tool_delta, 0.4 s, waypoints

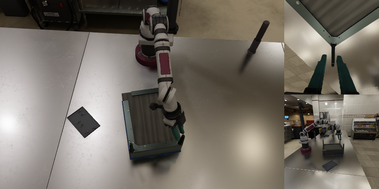R 149 940 409, 28 94 -19, 58 0 81, 25. Camera 1108, 0 84 54, 100 0 0

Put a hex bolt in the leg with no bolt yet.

R518487467503502510500
